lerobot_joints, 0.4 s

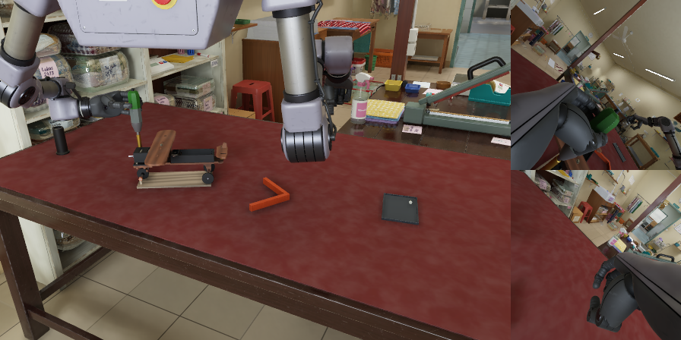R joints -3 8 121 6 -81 4, 449 -299 1001, 0 0 -100, 100 0 0, 5, tips 15 32 108, 22 60 109, 5 44 74, -11 40 66, -27 38 59. L joints 5 37 69 131 -82 -17, 413 297 1011, -26 -96 -3, -96 26 -7, 27, tips 15 -25 124, 22 -68 126, 5 -67 125, -13 -66 122, -31 -61 109. Torso joints 592. Base. Camera -766 -344 1391, 88 19 -43, 21 -98 -1
{"right_j1.pos": -2.6, "right_j2.pos": 8.0, "right_j3.pos": 121.3, "right_j4.pos": 6.3, "right_j5.pos": -81.3, "right_j6.pos": 4.4, "right_grip.pos": 5, "right_thumb_x.pos": 15.3, "right_thumb_y.pos": 32.1, "right_thumb_z.pos": 108.1, "right_index_x.pos": 22.1, "right_index_y.pos": 60.2, "right_index_z.pos": 109.4, "right_middle_x.pos": 5.0, "right_middle_y.pos": 43.9, "right_middle_z.pos": 74.2, "right_ring_x.pos": -11.3, "right_ring_y.pos": 40.0, "right_ring_z.pos": 65.8, "right_little_x.pos": -27.1, "right_little_y.pos": 37.8, "right_little_z.pos": 59.1, "left_j1.pos": 4.5, "left_j2.pos": 37.5, "left_j3.pos": 68.7, "left_j4.pos": 131.3, "left_j5.pos": -81.8, "left_j6.pos": -17.0, "left_grip.pos": 28, "left_thumb_x.pos": 15.2, "left_thumb_y.pos": -25.0, "left_thumb_z.pos": 124.2, "left_index_x.pos": 22.3, "left_index_y.pos": -67.6, "left_index_z.pos": 125.7, "left_middle_x.pos": 5.0, "left_middle_y.pos": -66.9, "left_middle_z.pos": 125.2, "left_ring_x.pos": -12.5, "left_ring_y.pos": -66.5, "left_ring_z.pos": 121.8, "left_little_x.pos": -31.1, "left_little_y.pos": -61.5, "left_little_z.pos": 109.5, "t1.pos": 592.4, "forward.pos": 0.0, "left.pos": 0.0, "turn_left.pos": 0.0}

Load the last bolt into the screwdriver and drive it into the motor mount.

{"right_j1.pos": -2.5, "right_j2.pos": 8.0, "right_j3.pos": 121.2, "right_j4.pos": 6.2, "right_j5.pos": -81.3, "right_j6.pos": 4.4, "right_grip.pos": 5, "right_thumb_x.pos": 15.4, "right_thumb_y.pos": 32.4, "right_thumb_z.pos": 108.1, "right_index_x.pos": 22.4, "right_index_y.pos": 60.2, "right_index_z.pos": 109.4, "right_middle_x.pos": 5.0, "right_middle_y.pos": 44.0, "right_middle_z.pos": 73.4, "right_ring_x.pos": -11.5, "right_ring_y.pos": 39.9, "right_ring_z.pos": 65.2, "right_little_x.pos": -27.3, "right_little_y.pos": 37.6, "right_little_z.pos": 58.4, "left_j1.pos": 3.7, "left_j2.pos": 38.6, "left_j3.pos": 71.1, "left_j4.pos": 132.2, "left_j5.pos": -80.4, "left_j6.pos": -15.8, "left_grip.pos": 13, "left_thumb_x.pos": 16.2, "left_thumb_y.pos": -57.0, "left_thumb_z.pos": 112.2, "left_index_x.pos": 21.3, "left_index_y.pos": -48.7, "left_index_z.pos": 119.7, "left_middle_x.pos": 5.0, "left_middle_y.pos": -57.4, "left_middle_z.pos": 121.6, "left_ring_x.pos": -14.5, "left_ring_y.pos": -63.0, "left_ring_z.pos": 120.6, "left_little_x.pos": -31.2, "left_little_y.pos": -60.8, "left_little_z.pos": 109.4, "t1.pos": 592.5, "forward.pos": 0.0, "left.pos": 0.0, "turn_left.pos": 0.0}
